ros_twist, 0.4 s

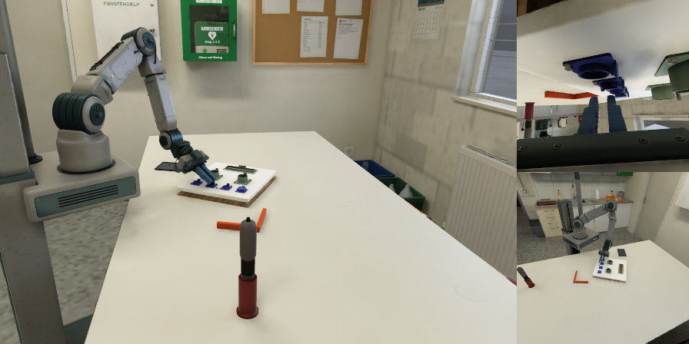R 448 -80 63, 24 -81 -53, 96 29 0, 12. Base. Camera -253 -1186 569, 60 72 -34, 77 -64 2

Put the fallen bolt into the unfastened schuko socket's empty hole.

twist: {linear: {x: 0.011, y: -0.044, z: -0.030}, angular: {x: 0.00, y: 0.00, z: 0.03}}
gripper: {position: 0.012}
cmd_vel: {linear: {x: 0.000, y: 0.000}, angular: {z: 0.000}}
